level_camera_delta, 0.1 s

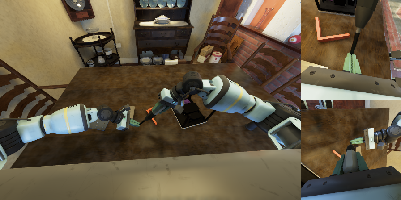R 37 415 284, -57 82 -3, -82 -57 -5, 33. L -78 561 277, 71 71 4, 6 0 -100, 2. Base. Camera 629, 0 77 64, 100 0 0

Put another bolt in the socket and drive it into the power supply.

R499501500500500500490 L502497500500500499499 B500500500
